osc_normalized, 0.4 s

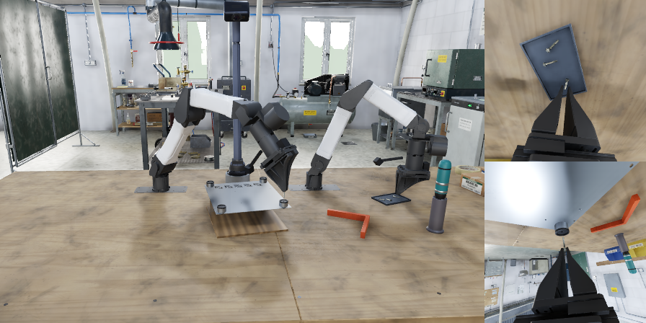R 431 120 135, 45 50 -74, -75 66 -1, 6. L 188 580 29, 0 -1 -100, -99 16 -1, 9. Camera 1451 -45 502, -96 4 -27, 4 100 0

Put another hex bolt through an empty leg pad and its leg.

[-0.003, -0.003, -0.004, -0.006, 0.002, 0.004, 1.00, -0.003, 0.001, -0.028, -0.001, 0.000, -0.017, 0.76]
